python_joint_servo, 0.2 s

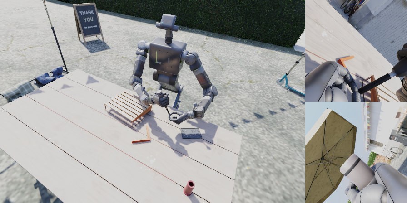R joints 47 -5 -48 66 156 -35 -16, 485 221 315, -44 77 47, 90 41 16, 0, tips 36 62 103, 20 35 73, 5 35 74, -9 29 70, -21 29 70. L joints 11 45 -9 92 115 -50 21, 476 226 127, -6 -99 -12, -98 3 22, 0, tips 18 -41 106, 19 -53 107, 7 -45 62, -10 -43 56, -22 -42 51. Torso joints 271. Base. Camera 1292 431 948, -70 -29 -65, -42 90 5
right.servo_j([0.812, -0.091, -0.840, 1.150, 2.714, -0.603, -0.286])
right.gripper.move(0.000)
right.move_thumb(0.036, 0.062, 0.103)
right.move_index(0.020, 0.035, 0.073)
right.move_middle(0.005, 0.035, 0.074)
right.move_ring(-0.009, 0.029, 0.070)
right.move_little(-0.021, 0.029, 0.070)
left.servo_j([0.199, 0.778, -0.163, 1.608, 2.010, -0.880, 0.371])
left.gripper.move(0.000)
left.move_thumb(0.018, -0.041, 0.106)
left.move_index(0.019, -0.053, 0.107)
left.move_middle(0.007, -0.045, 0.062)
left.move_ring(-0.010, -0.043, 0.056)
left.move_little(-0.022, -0.042, 0.051)
torso.move(0.271)
base.move(0.000, 0.000, 0.000)

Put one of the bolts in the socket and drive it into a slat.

right.servo_j([0.802, -0.100, -0.833, 1.142, 2.718, -0.609, -0.296])
right.move_thumb(0.034, 0.073, 0.098)
right.move_index(0.021, 0.045, 0.053)
right.move_middle(0.005, 0.040, 0.051)
right.move_ring(-0.011, 0.042, 0.046)
right.move_little(-0.022, 0.038, 0.045)
left.servo_j([0.195, 0.775, -0.159, 1.604, 2.013, -0.883, 0.362])
left.move_thumb(0.020, -0.054, 0.098)
left.move_index(0.022, -0.039, 0.096)
left.move_ring(-0.010, -0.043, 0.055)
